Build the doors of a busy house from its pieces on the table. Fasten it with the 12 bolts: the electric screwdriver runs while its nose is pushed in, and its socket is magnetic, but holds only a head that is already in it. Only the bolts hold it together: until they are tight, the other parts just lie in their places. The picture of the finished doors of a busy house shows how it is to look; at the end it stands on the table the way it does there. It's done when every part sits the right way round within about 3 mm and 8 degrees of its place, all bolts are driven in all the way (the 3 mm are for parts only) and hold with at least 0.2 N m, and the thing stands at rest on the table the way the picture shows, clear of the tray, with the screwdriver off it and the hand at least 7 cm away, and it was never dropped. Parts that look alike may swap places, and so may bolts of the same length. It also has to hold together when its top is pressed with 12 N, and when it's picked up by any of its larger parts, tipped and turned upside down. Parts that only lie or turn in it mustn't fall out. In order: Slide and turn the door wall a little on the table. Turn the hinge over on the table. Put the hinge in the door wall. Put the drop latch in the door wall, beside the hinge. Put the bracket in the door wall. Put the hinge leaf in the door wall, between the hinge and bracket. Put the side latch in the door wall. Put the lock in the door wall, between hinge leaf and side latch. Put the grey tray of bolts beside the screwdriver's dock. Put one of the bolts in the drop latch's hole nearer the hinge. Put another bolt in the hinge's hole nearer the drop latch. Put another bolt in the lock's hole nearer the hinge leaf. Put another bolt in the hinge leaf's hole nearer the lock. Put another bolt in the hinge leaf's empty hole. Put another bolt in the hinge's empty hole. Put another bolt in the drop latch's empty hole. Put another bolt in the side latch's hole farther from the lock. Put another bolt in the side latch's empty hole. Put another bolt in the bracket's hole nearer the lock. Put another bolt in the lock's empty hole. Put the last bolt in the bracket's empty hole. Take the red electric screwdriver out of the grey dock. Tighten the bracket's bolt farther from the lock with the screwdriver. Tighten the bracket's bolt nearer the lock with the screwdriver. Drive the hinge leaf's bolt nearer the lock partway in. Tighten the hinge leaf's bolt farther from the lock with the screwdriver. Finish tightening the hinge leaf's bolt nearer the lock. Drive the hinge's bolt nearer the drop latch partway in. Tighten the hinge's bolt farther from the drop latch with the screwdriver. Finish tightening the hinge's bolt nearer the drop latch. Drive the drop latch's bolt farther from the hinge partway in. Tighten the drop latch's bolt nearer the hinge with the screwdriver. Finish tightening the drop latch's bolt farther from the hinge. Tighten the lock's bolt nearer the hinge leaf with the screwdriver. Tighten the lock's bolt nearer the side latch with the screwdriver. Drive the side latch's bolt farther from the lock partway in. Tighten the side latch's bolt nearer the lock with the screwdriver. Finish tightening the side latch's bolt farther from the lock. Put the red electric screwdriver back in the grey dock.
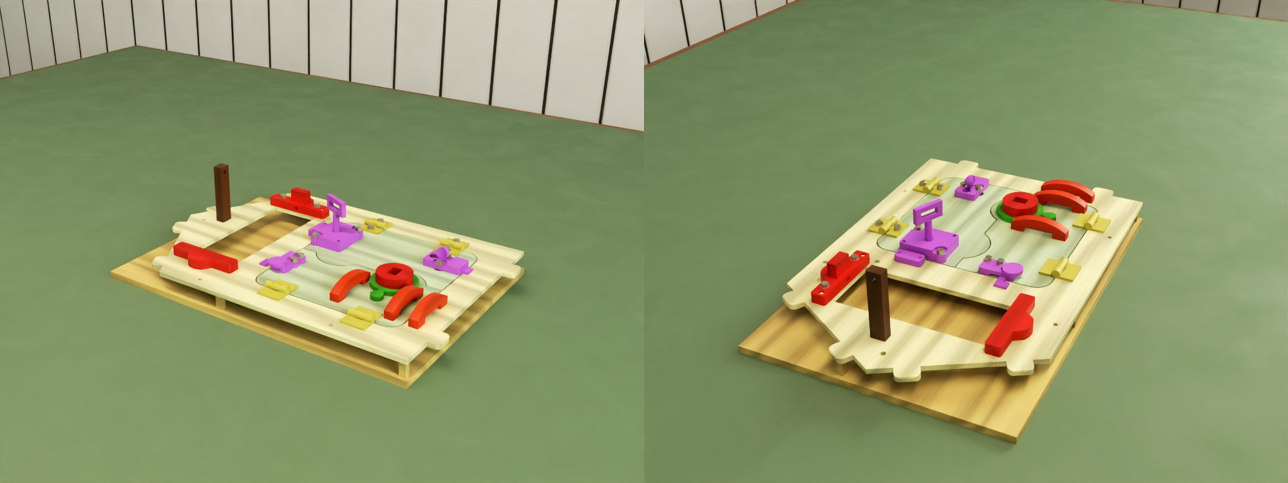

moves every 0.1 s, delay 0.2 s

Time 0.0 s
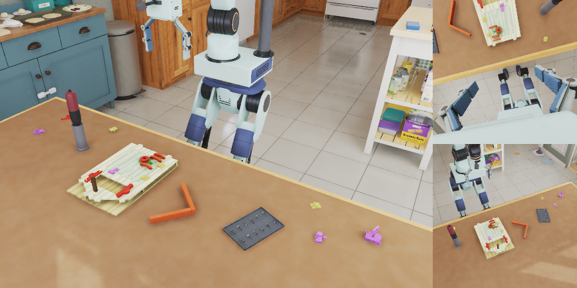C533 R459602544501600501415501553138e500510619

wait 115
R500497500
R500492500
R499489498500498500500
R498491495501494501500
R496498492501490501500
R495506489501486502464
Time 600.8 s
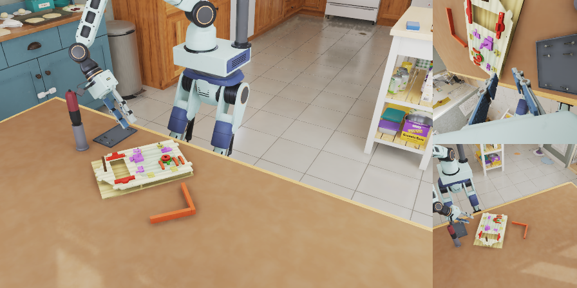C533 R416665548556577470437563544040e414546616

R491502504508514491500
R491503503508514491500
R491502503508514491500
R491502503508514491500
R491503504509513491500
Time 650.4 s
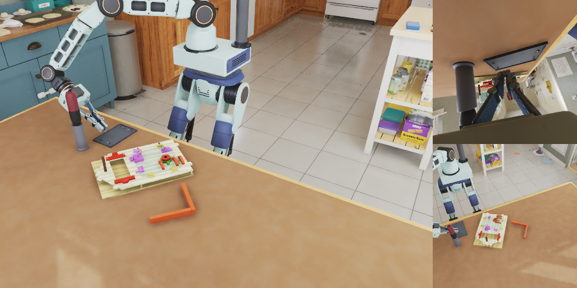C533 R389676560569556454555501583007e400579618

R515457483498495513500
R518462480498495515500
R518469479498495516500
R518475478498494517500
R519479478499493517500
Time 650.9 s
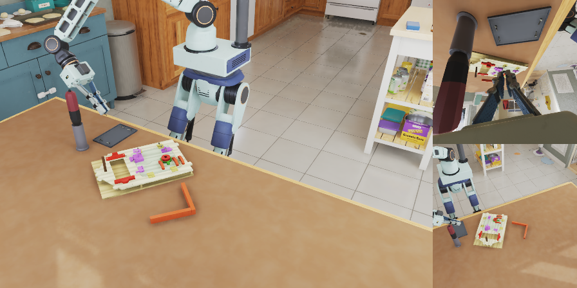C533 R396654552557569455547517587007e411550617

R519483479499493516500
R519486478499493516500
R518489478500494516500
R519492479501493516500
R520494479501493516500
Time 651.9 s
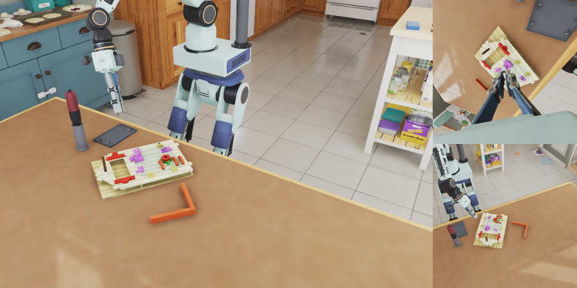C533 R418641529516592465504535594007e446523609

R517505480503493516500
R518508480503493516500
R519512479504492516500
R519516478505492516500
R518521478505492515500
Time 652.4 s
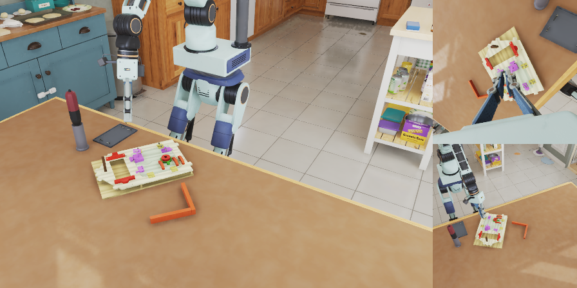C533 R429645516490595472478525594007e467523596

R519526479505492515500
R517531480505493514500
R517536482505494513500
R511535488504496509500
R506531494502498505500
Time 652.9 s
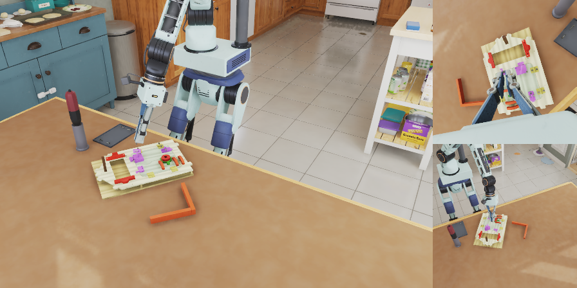C533 R439660505468592478460508591007e488537579

R502525497501499503500
R501519498
R501514500
R500511501
R500507500
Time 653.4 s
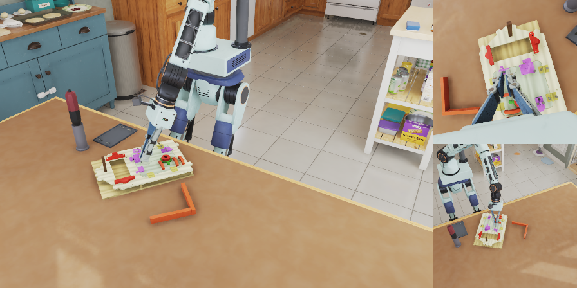C533 R441672503463591480458503591007e494547573

hold
hold
hold
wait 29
R501502500
R501505501500500501500
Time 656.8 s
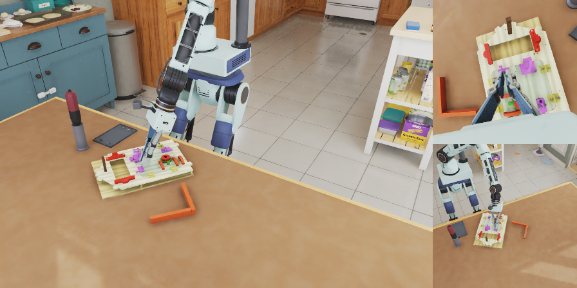C533 R441675503463591480458504591007e494549572

R501505501499500501500
R501504501
R500502500
R500502500
hold
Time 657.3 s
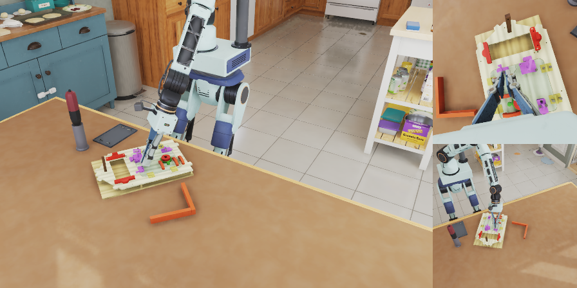C533 R441677503462590479458504591007e495550571

hold
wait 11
R500500500501500500500
R500499499502500499500
hold
hold
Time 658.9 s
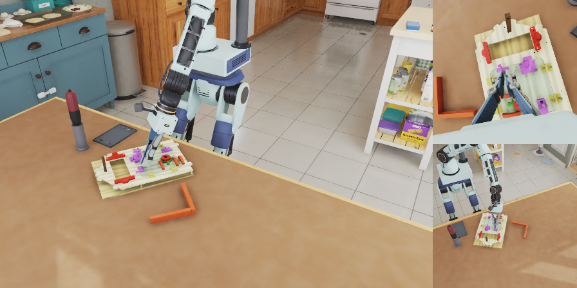C533 R441677503463591480458503591007e495551571

hold
R499500500
hold
hold
hold
hold
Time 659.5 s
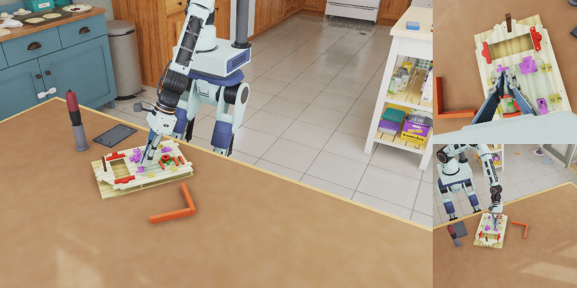C533 R441677503463591480458503591007e494550571

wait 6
R500503500
R500505500
hold
R500501500
hold
hold
hold
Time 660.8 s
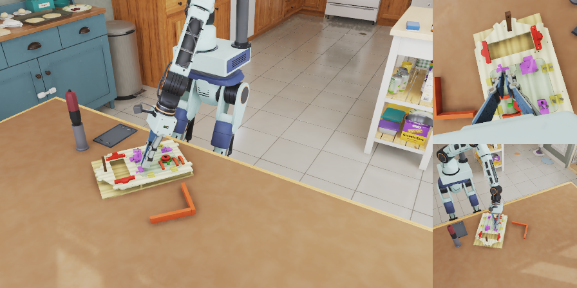C533 R441678503463591480458503591007e494551570

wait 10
R500501500
R500503500
hold
hold
hold
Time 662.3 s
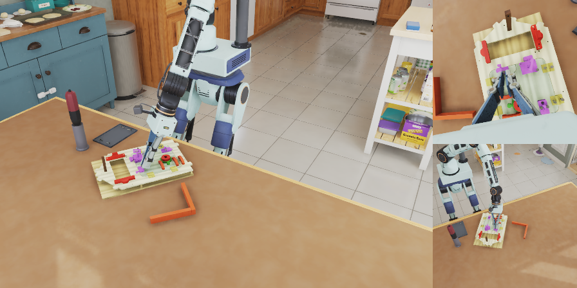C533 R441679503463591480458503591007e494552570

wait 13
R500500500500500500503
hold
hold
R500497500
R500493500
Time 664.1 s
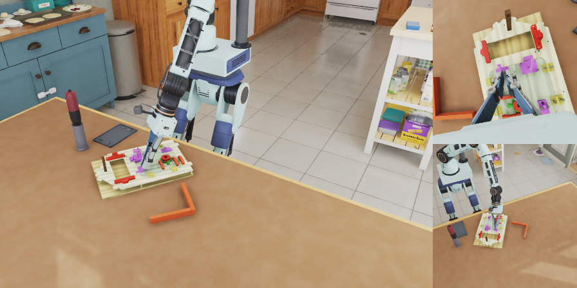C533 R441679503463591480458503591010e494552570

R501491500
R501491500500500500515
R501492501
R501494501
R501497500
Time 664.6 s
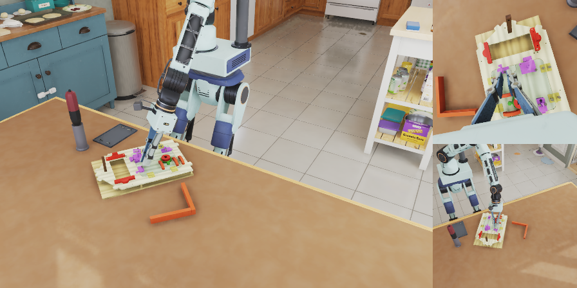C533 R441675503463591480458503591026e494549572

hold
hold
hold
hold
hold
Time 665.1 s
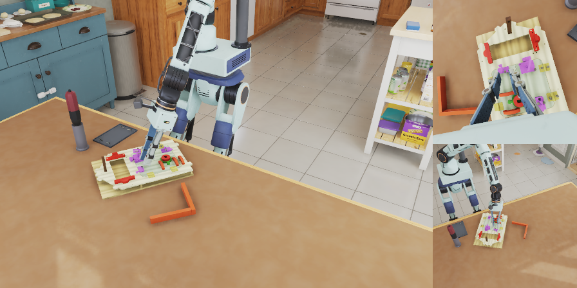C533 R441674503463591480458503591025e494548572

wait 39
R500497500
R500492501
R500488502502498500516
R499488505505496500500
R497489508509494499500
R495490510512491498500
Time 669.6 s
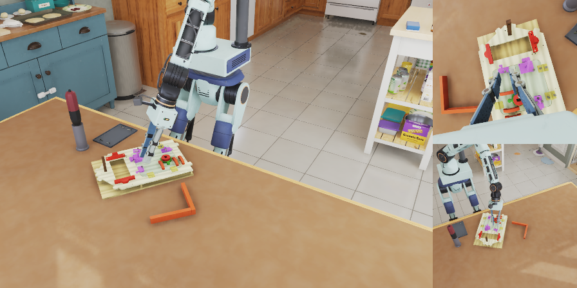C533 R442670504464591481456501590034e493545574

R495492511514490497500
R495493512515489497500
R495494513514489498500
R495496513513489498500
R494497513513488497500
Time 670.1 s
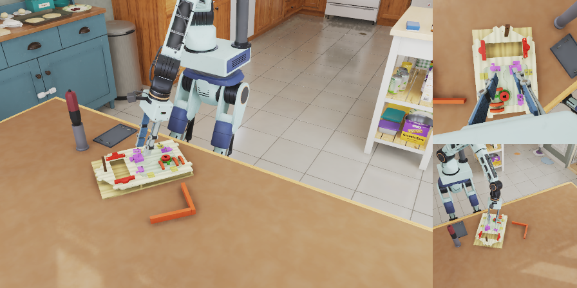C533 R439665509469595498440482578041e483543575

R494498514514488497500
R494498514513488497500
R494498515513487497500
R494498515513487497500
R494499515512488497500
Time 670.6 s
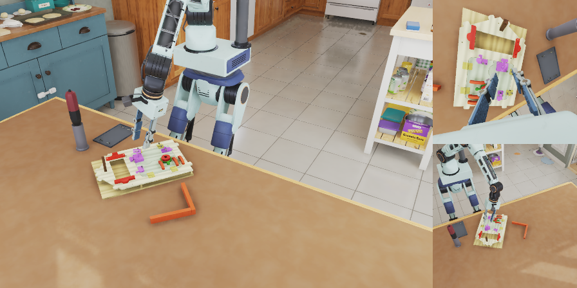C533 R436664517473595515423469556041e476545574

R495500515512487497500
R494500517512487497500
R495501516512487497500
R495501517511486497500
R495501517511486497500
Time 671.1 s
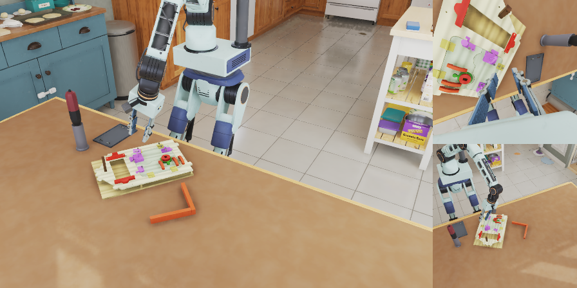C533 R433663525472592529411464527041e473547573

R495500517511487497500
R496501517511486497500
R496501517511486498500
R495501517511486498500
R495502518511486498500
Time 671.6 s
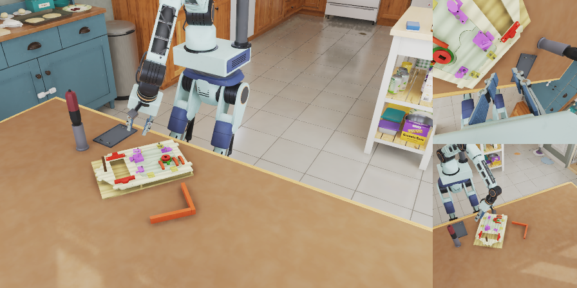C533 R431664534469587539406467498041e471548573

R494503519511485498500
R495503519510485499500
R495503518510486499500
R495502518511486500500
R495503518511485500500
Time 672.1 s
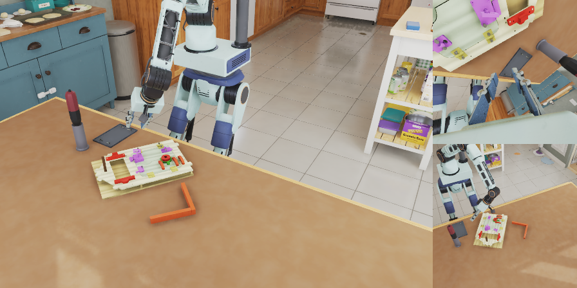C533 R428665544460579546410474466041e472547573

R496504519510485501500
R495504519510486501500
R495505519511486502500
R495506519511486502500
R496507519511486503500
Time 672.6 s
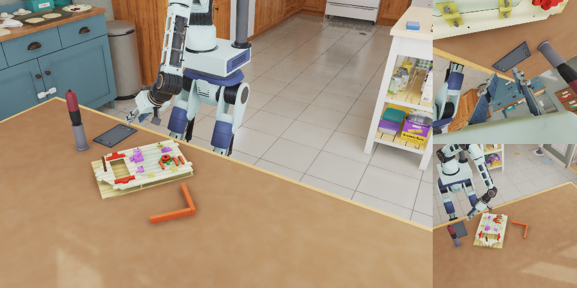C533 R425667554446569548424483438041e476547572

R496508519510486504500
R497509519510487504500
R497510517510488504500
R497509513508491504500
R498509510506493504500
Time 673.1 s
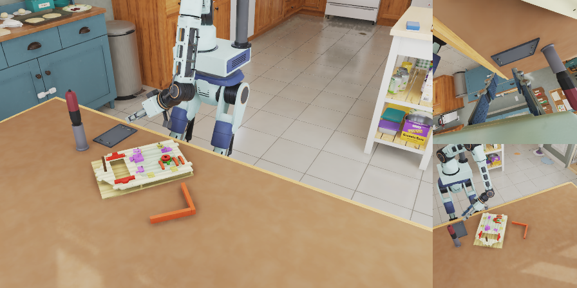C533 R422672566428555543446495416041e485553568

R499509508505495503500
R499509506503497502500
R499509503502498501500
R500508501
hold
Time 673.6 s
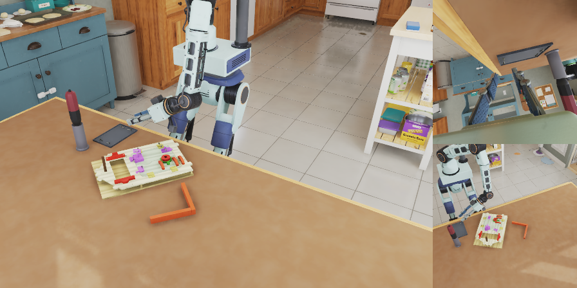C533 R421677571421547540455501411041e489560566

hold
hold
hold
hold
hold
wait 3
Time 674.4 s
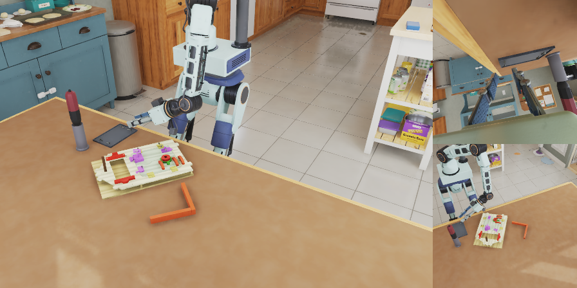C533 R421679571421546540456501410041e490562565

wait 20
R500500500500500500472
R498502500
R495505500
R494506500
R494506500
R493507501
R493507501
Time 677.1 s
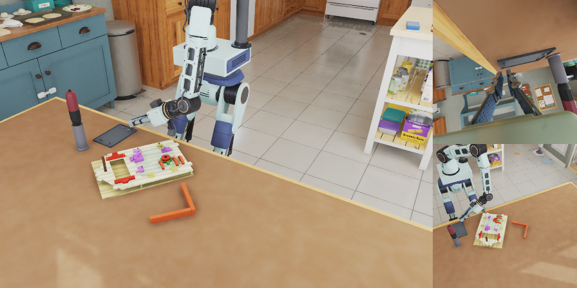C533 R420680571421546540455501411012e489563564

R495507500
R497508500
R498506499500501499500
R499503499500503499500
R499501499499504499500
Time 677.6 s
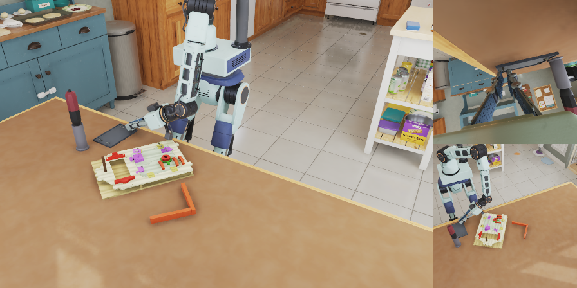C533 R417685571421546540455502411013e487568563

R499500498499505500500
R499500498500505500500
R499500498500505500500
R499500499500505500500
R499500498500504500500
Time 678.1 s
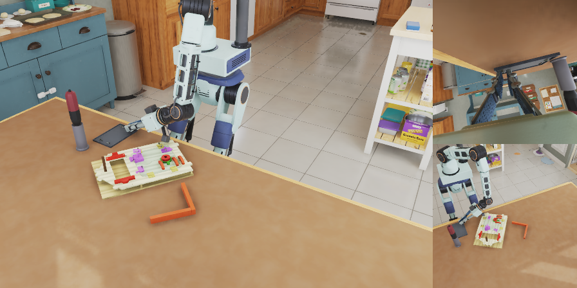C533 R416685570425547547448502415013e483569562

R499500498500505500500
R498500498500505500500
R498501498500505500500
R499500499500505500500
R499500498500505500500
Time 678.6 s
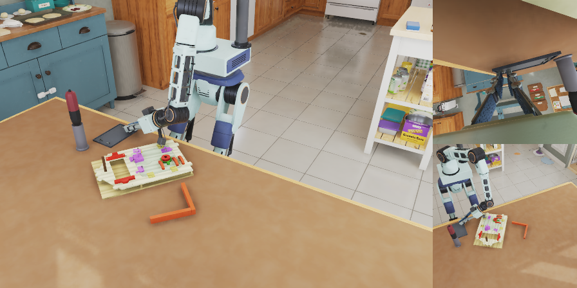C533 R416685569429547553441501419013e479570562

R499500498501504500500
R501497499500503500500
R502492499
R504490498
R508492497501500500528
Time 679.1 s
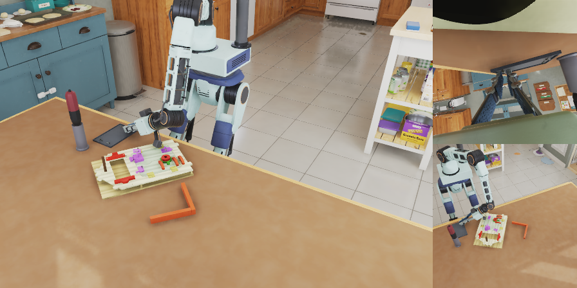C533 R415685568434547559434502425013e476572562

R509493497
R508493497
R505496498
R502499499
hold
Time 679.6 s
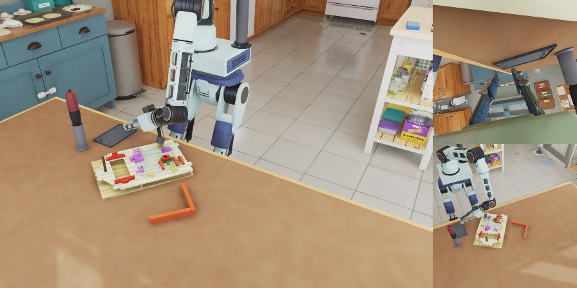C533 R419680567434547559434502425042e478568563

hold
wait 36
R499500500500500500470
R498502501
R497504501
R497504501
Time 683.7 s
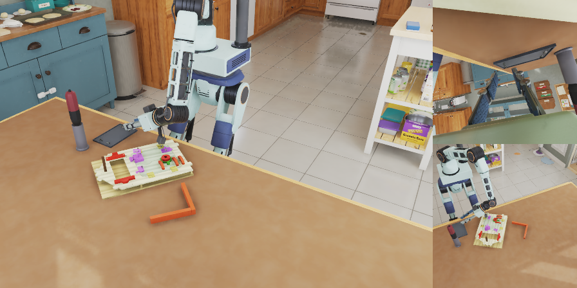C533 R419680567434546559434502425038e478568563

R498504501
R498504501499500501500
R498504501
R498504502500500500500
R497504502
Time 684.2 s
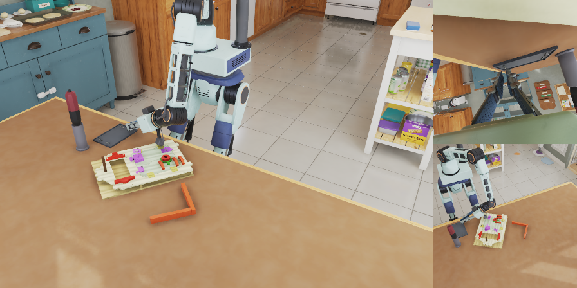C533 R418682567434546559434501425011e478570562

R497504502
R497503502
R498503501
R498504501
R497504501
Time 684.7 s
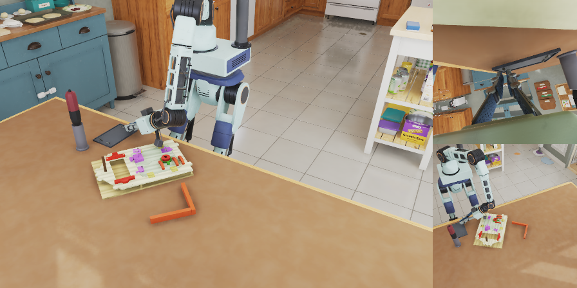C533 R416684568434546559434501425011e477571562

R497503501
hold
hold
hold
hold
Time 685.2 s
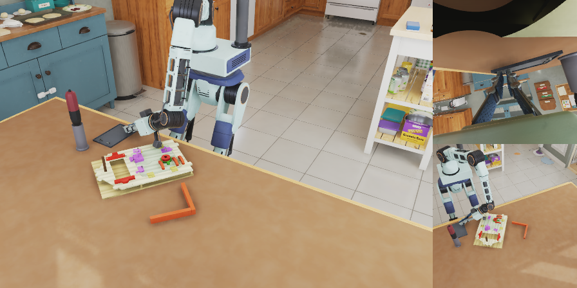C533 R415686569434546559434501425011e476573561

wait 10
R500501501
hold
R500501501
hold
R499501501
hold
R499501500
hold
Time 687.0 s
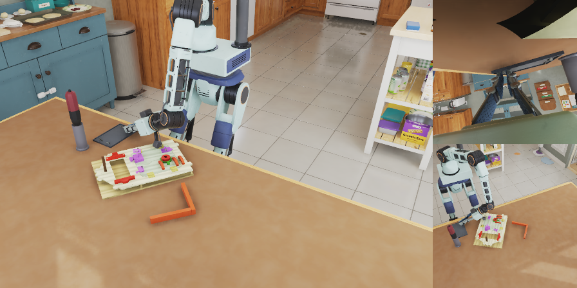C533 R415686569434546559434501425011e476573561

R500502500500500500496
hold
hold
R500501501
hold
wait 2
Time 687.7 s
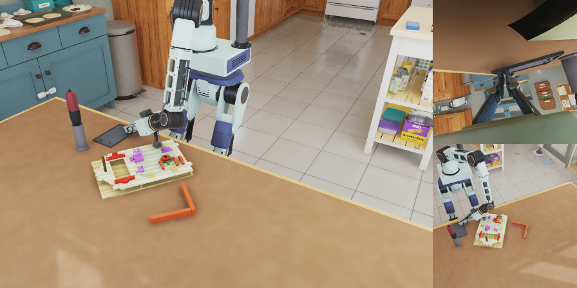C533 R415686569434546559434501425006e476573561

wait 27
R500500500
R500496500
R501489499
R502480497498500499500
R503473493496500498500
R504468487493501495500
R506466480489502493500
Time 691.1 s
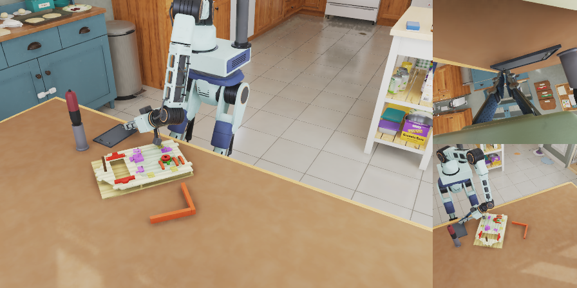C533 R416680568434548558434500425006e477564564

R507470475486503492500
R507477473485503491500
R508484473485503491500
R509487473485503491500
R510489474485503490500
